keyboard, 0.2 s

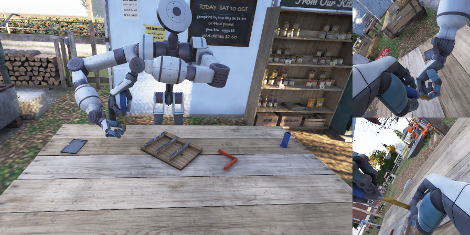R -258 589 1036, 100 3 -8, -9 19 -98, 0, tips 22 52 132, 27 67 136, 9 55 83. L -269 460 1037, 16 98 -13, 95 -11 30, 22, tips 20 -31 153, 33 -74 154, 8 -72 154. Base. Camera 750, 2 43 90, 100 -5 0

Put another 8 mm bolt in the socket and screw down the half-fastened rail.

L> x15
